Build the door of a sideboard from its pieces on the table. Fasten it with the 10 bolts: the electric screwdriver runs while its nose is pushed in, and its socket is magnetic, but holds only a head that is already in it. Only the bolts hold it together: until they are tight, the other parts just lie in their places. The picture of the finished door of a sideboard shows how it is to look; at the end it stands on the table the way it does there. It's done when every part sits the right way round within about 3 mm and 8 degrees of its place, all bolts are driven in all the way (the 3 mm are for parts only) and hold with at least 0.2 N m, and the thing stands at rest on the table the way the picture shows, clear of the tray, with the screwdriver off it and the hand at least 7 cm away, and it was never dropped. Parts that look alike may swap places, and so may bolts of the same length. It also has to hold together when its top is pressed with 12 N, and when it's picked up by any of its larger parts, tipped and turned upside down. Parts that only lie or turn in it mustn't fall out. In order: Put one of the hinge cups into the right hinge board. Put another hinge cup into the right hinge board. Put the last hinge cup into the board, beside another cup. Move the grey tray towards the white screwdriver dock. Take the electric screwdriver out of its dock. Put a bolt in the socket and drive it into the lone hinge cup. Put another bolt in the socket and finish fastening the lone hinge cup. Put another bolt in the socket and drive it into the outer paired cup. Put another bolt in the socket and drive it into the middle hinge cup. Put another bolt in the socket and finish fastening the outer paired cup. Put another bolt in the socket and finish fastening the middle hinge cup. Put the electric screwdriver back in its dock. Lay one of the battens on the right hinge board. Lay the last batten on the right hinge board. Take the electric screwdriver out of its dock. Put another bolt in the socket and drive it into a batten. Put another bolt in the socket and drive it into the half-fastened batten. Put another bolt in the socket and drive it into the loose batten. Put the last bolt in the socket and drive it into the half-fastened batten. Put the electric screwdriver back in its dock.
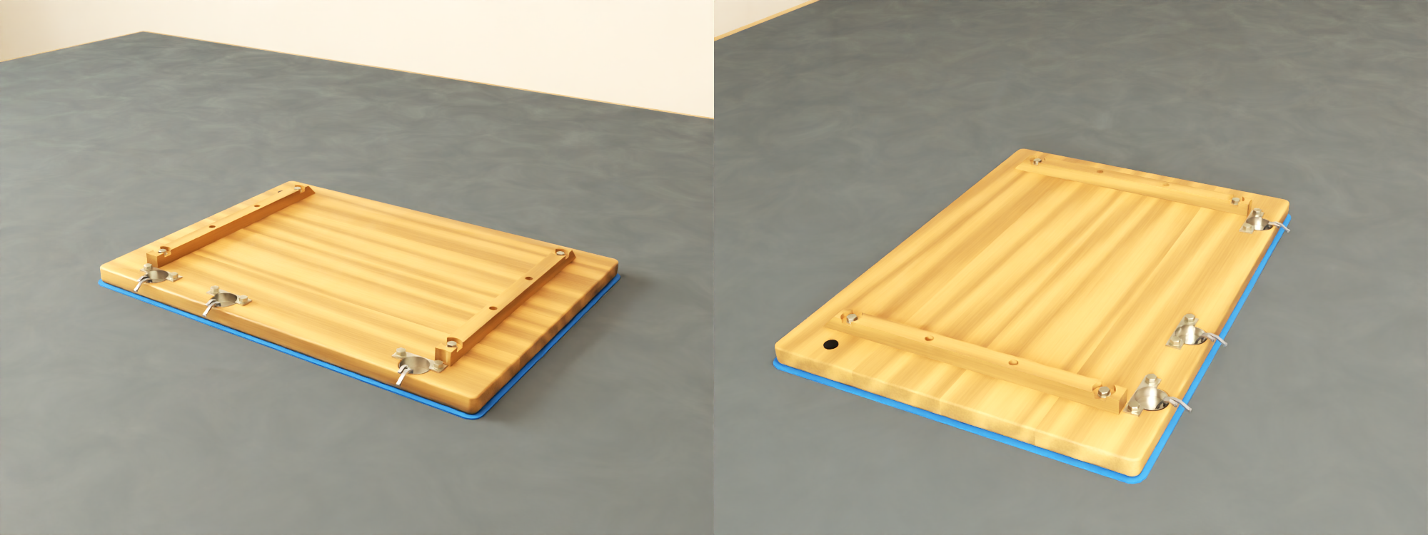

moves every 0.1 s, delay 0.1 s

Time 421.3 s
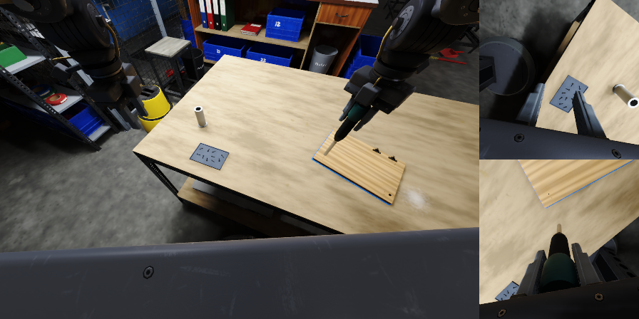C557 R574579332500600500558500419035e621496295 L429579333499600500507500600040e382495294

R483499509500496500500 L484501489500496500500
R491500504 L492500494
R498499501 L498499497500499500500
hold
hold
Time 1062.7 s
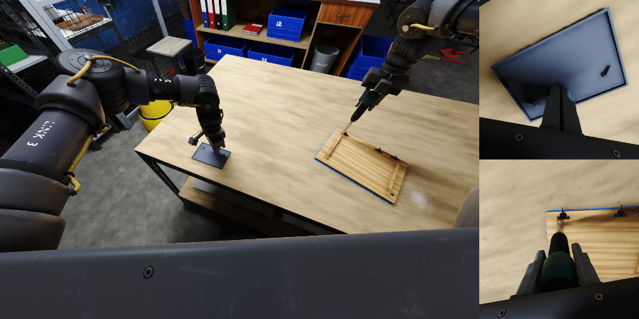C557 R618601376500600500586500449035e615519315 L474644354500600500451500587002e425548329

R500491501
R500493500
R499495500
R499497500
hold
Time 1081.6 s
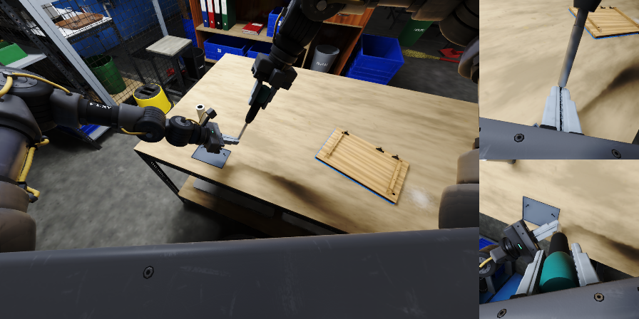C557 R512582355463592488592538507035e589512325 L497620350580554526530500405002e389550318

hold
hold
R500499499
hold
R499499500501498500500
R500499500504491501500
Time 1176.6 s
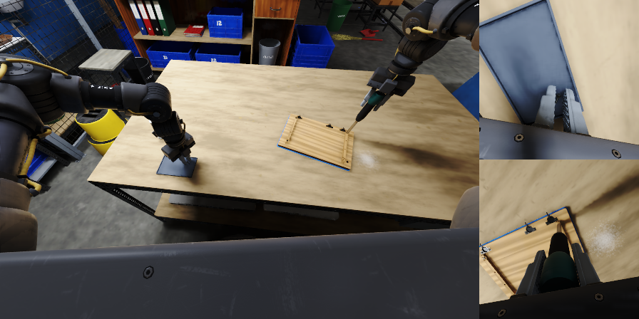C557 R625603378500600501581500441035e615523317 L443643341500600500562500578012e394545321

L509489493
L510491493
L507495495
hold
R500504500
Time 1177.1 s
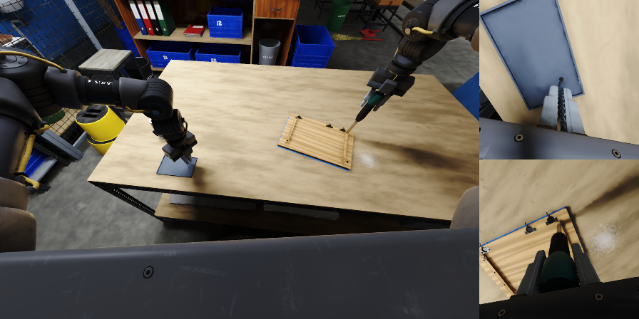C557 R625603378500600501581500441035e615523317 L447638338500600500562500578006e395543321

hold
hold
hold
hold
hold
hold
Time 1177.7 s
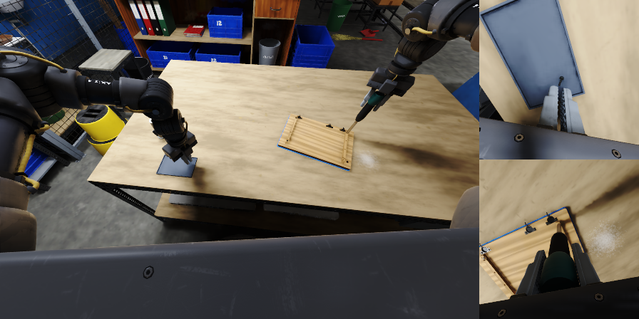C557 R625603378500600501581500441035e615523317 L447638338500600500562500578006e395543321

hold
hold
hold
hold
hold
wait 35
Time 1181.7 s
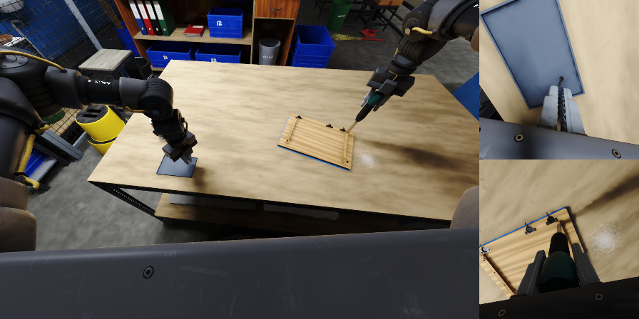C557 R625603378500600501581500441035e615523317 L447638338500600500562500578006e395543321

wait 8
R500502500 L500502501500501500500
R500500500 L500506501500503500500
R500498500 L499509501500504500500
R500496500 L499509501500503500500
R500493500 L500508500500502500500
R499489499 L500508499
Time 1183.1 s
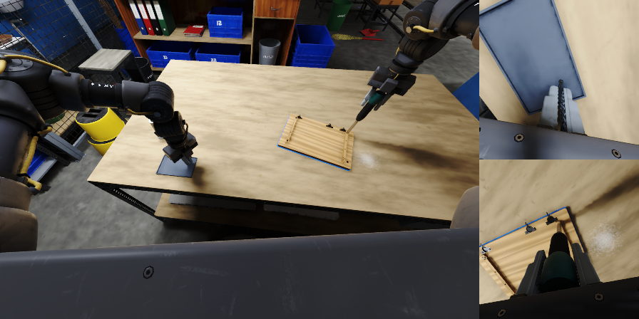C557 R625602378500600501581500441035e614522316 L446641338500600500566500575006e395545321

R499487499 L499507499
R499489499 L499505500
R500491500 L500503500
R500493500
hold
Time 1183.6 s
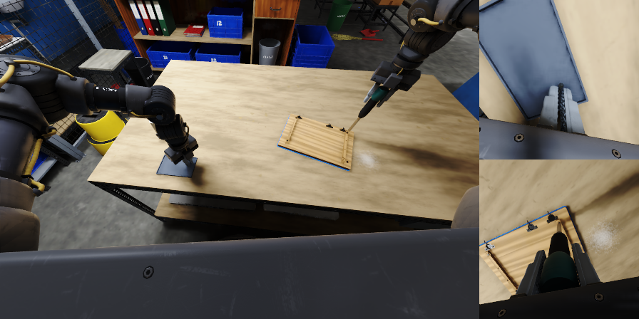C557 R625597378500600501581500441035e613520317 L446644338500600500566500575006e395547322

hold
hold
hold
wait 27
L500502500500500500494
hold
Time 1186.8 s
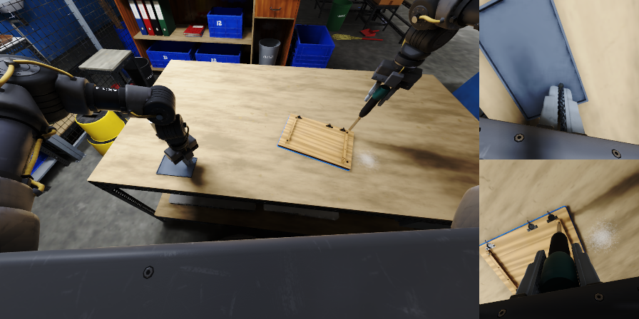C557 R625597378500600501581500441035e613519317 L446644338500600500566500575006e395547322

hold
hold
hold
hold
hold
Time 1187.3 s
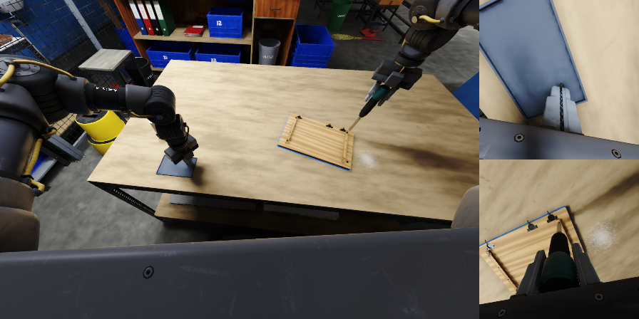C557 R625597378500600501581500441035e613519316 L446644339500600500566500575001e395547322

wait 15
L500500499
L500497499
L500493499
L501490500500501499500
L503488501501506497500
L506487502503513494500
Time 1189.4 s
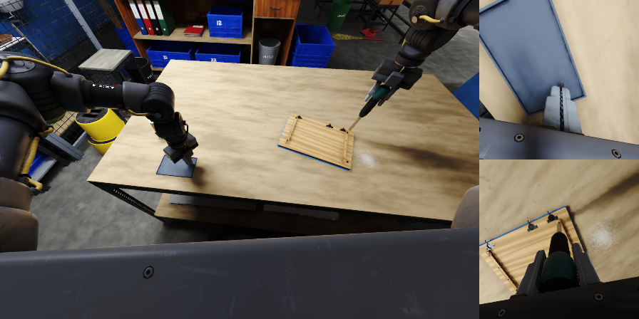C557 R625597378500600501581500441035e613519316 L447641338501600500567500574002e395545321

L511486504506524490500e484491492
L516486506510533487500
L521485507514542484500
R500499499 L525486507518546482500
L525484509522547482500
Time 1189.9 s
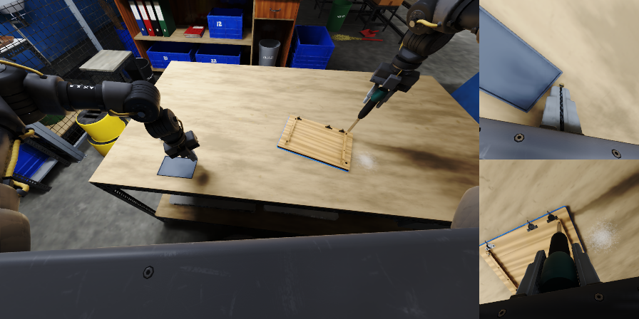C557 R625599378500600501581500441035e614520317 L454636341523597509593475528002e387544317

L525485509526547483500
L526485509531546484500e475515482
L527486508534543485500
L526486508537540487500
L525486509539536488500
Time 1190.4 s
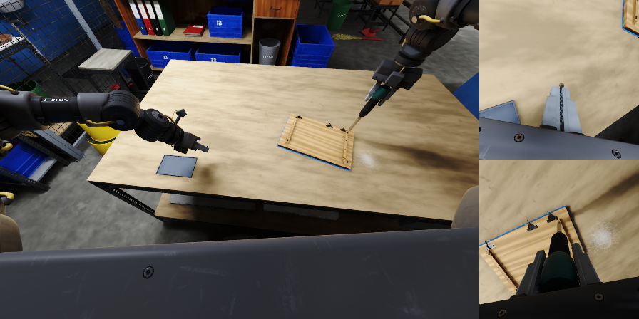C557 R625596378500600501581500441035e613519316 L469626346562576521566464434002e373551307

L522489508537531489500
L518491506532524491500
L513493504523516493500
L508496502515510496500e500507499
L504498501507505498500
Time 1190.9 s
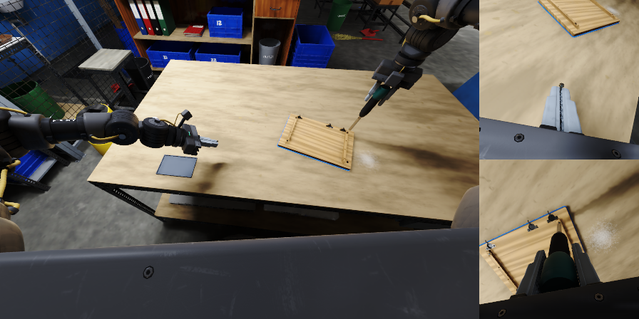C557 R625597378500600501581500441035e613519316 L477622349579555525533496406002e370560304

hold
hold
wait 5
L499500500501500500500
hold
hold
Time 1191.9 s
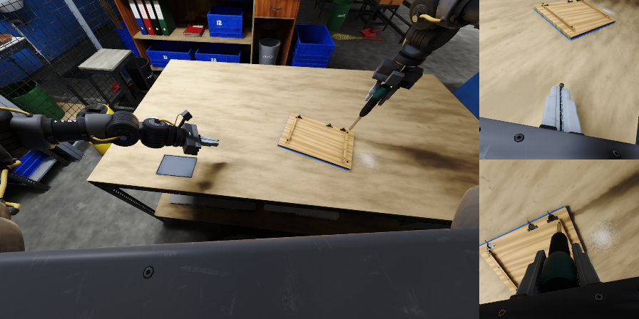C557 R625596378500600501581500441035e613519316 L478622349581553525530500405002e370560304

R500498499 L500499499
R500495499
R498491499
R493486499500499500500
R485483497499498501500
R472483495499496502500
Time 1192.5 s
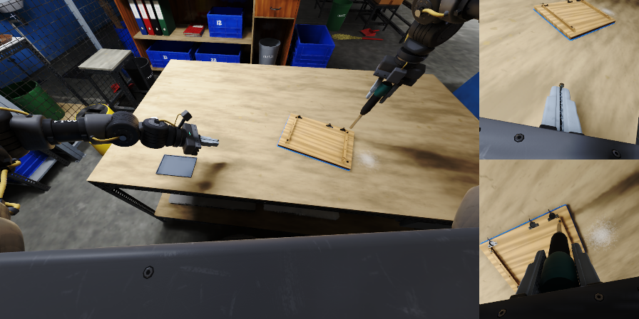C557 R624593378500600501581500442035e612518316 L478622349581553525530500405002e370560304

R461484493499494503500
R453486491499492504500
R448489490499491505500e499484493
R445491489499491506500
R444491488499491506500e495487497
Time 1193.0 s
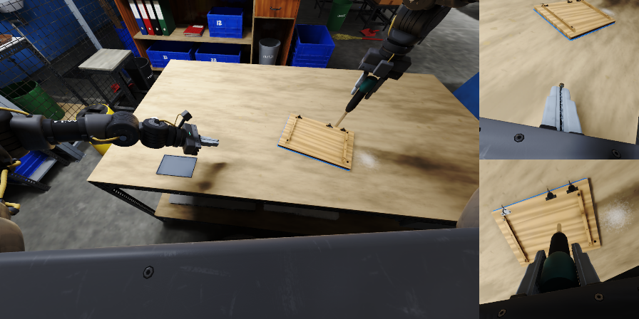C557 R600587373493600498588505454035e612510313 L478622349581553525530500405002e370560304

R444492489499491506500
R443492489499491505500
R444492490499491505500
R444492490500491506500
R444492490500491506500
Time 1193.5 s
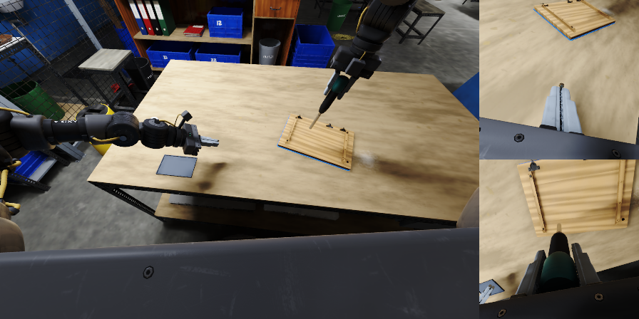C557 R572583368485599496594513468035e607507314 L478622349581553525530500405002e370560304

R444491489500491506500e485496506
R444491489500491506500
R443491490500491506500
R443491490500491506500
R444491490500491506500 L500500500
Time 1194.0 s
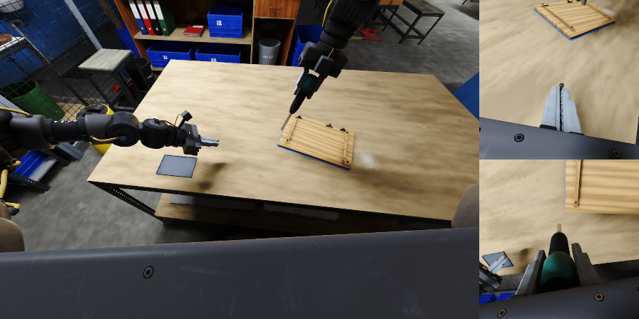C557 R543579363476597493596522483035e598506318 L478622349581553525530500405002e370560304

R445491490501492506500e478498508
R446491490501492506500
R445491489501491506500
R445492489501491506500
R446493490501492506500
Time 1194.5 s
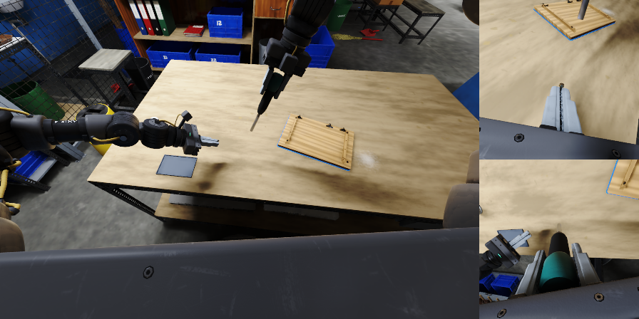C557 R519575359469595490595531496035e588505322 L478622349581553525530500405002e370560304

R451494491501493506500
R459497492501494505500
R469501494501496503500
R480504496501498502500e489502503
R489505497
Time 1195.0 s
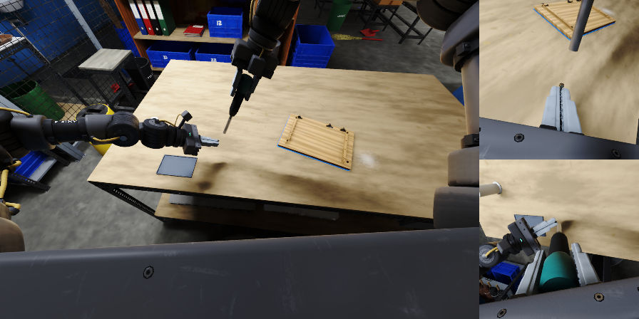C557 R497575355463592488592537507035e575507326 L478622349581553525530500405002e370560304

R496504498
R499502499
hold
hold
hold
hold
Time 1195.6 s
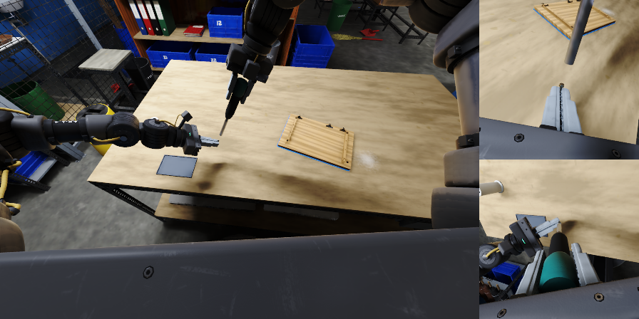C557 R496577354463592489592538507035e574508326 L478622349581553525530500405002e370560304

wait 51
R500500500
R499502499
R498505499
R496510498
R495513498
R495512498
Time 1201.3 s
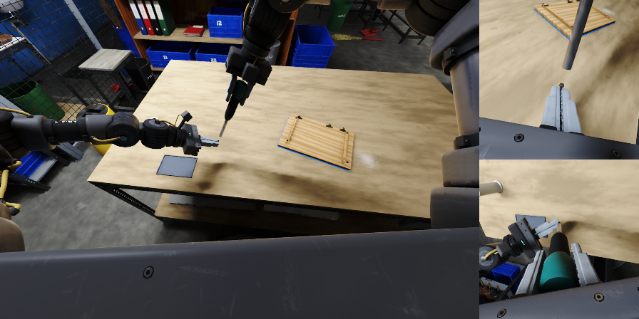C557 R494580354463592489592538507035e574511327 L478622349581553525530500405002e370560304

R496508499
R497505498
R498503498 L500499499
R499502499
hold
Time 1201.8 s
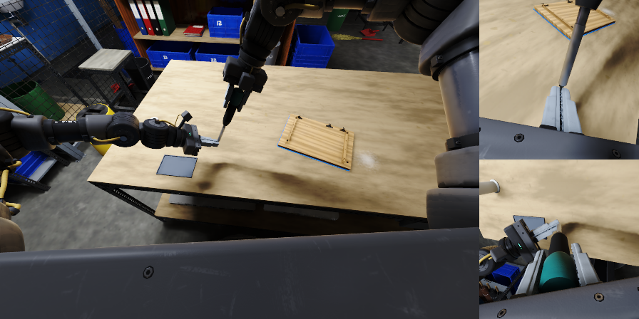C557 R493584354463592489592538507035e573513328 L478622349581553525530500405002e370560304

hold
R501500500
R500500499
hold
R499500500
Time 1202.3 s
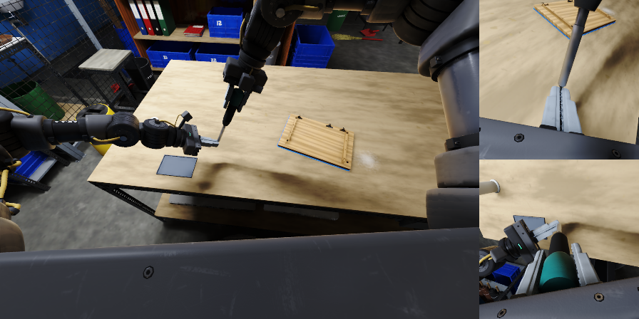C557 R493584354463592489592538507035e573513328 L478622349580554525530500405002e370560304

R499500501501498501500
R500500500504490502500
R501500500508481503500
R501500499510476503500
R500500499510475503500
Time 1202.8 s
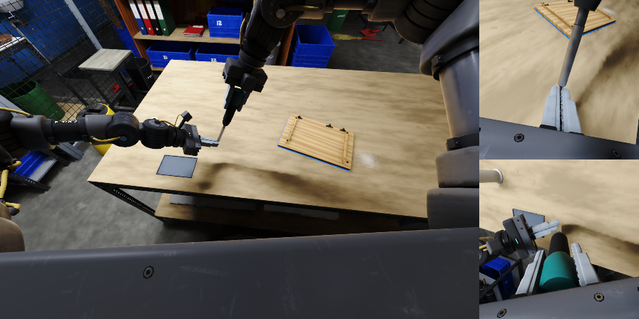C557 R493584354462592488587539529035e573512328 L478622349580554525530500405002e370560304

R499500499511474503500
R499500500511474503500
R499500500510475503500
R500500500510475504500e498492496
R501500499510475504500
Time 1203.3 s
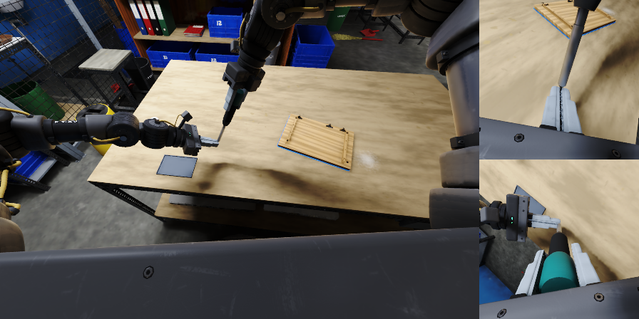C557 R493584354463592488566535567035e572509327 L478622349580554525530500405002e370560304

R500500499511475504500
R500500499511475503500
R500499500510475503500
R500499500510475503500
R500499500510476503500
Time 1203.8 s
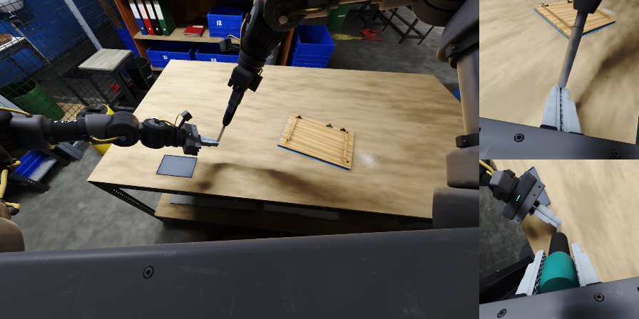C557 R493584354462592488528524593035e572505325 L478622349581553526530500405001e370560304

R500499500506485502500
R500499500503494501500
hold
R500499500500500500500
hold
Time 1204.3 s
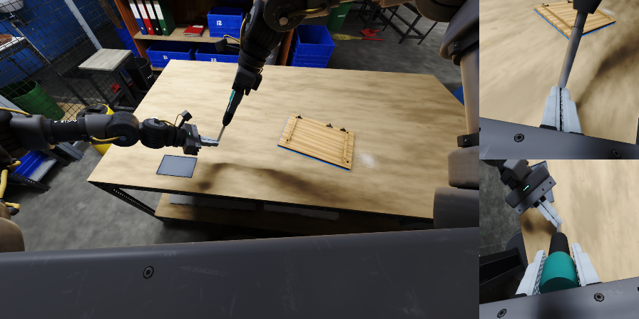C557 R493584354462592488509517598035e571504324 L478622349581553526530500405002e370560304

hold
hold
R501499499
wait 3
R500499500
hold
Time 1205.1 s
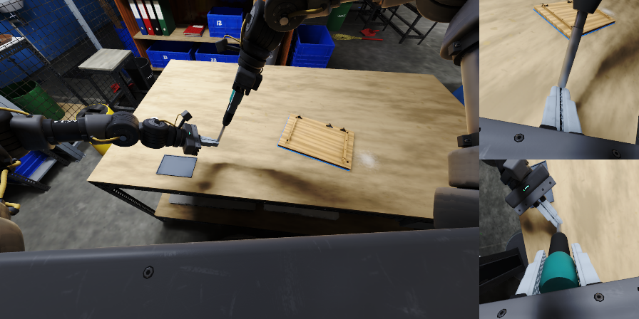C557 R493584354462592488510517598035e571504324 L478622349581553525530500405002e370560304

hold
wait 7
L500500500500500500514
L500500500500500500508
hold
hold
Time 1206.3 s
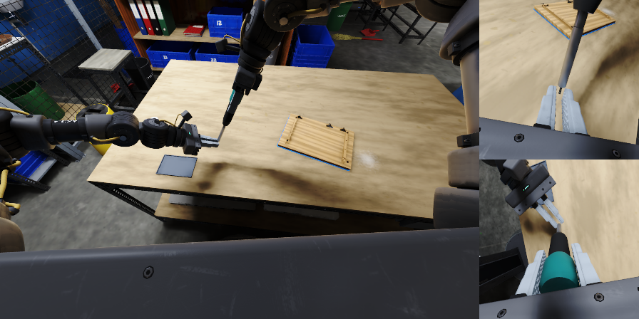C557 R493584354462592488510517598035e571504324 L478622349581553525530500405009e370560304

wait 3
R501497500 L498499499
R502495500 L496497498
R503492500 L494495497
R506491500500501500500 L491494496499499500500
R511490500499503499500 L487494495495497501500
